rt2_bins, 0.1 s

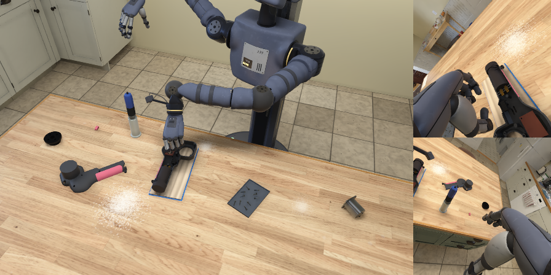R 383 -438 374, 0 1 -100, 100 0 0, 96, tips 15 -12 123, 21 106 124, 4 106 125, -13 107 122, -28 104 102. L 643 -20 124, -6 13 -99, -90 -44 -1, 16, tips 17 -25 106, 17 -68 107, 6 -44 74, -10 -40 66, -22 -39 60. Base. Camera 1242 592 1016, -57 -43 -70, -61 79 0

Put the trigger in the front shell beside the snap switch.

0 130 129 128 128 128 128 0 128 128 128 128 128 128 128 128 128 128 128 128 128 128 128 128 130 128 128 128 130 212 128 128 128 128 128 128 128 128 128 128 128 128 128 128 128 128 128 130
